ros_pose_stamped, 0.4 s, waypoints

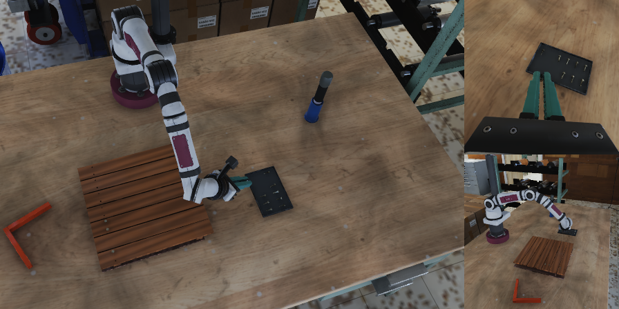R 455 215 48, -25 71 -66, 94 34 1, 6. Camera 1003 -117 1210, -47 24 -85, 32 94 8
pose: {position: {x: 0.4546, y: 0.2146, z: 0.0477}, orientation: {x: -0.522, y: -0.747, z: -0.240, w: 0.335}}
gripper: {position: 0.0062}

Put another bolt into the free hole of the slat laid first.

pose: {position: {x: 0.5166, y: 0.0848, z: 0.0789}, orientation: {x: -0.583, y: -0.792, z: -0.110, w: 0.142}}
gripper: {position: 0.0002}
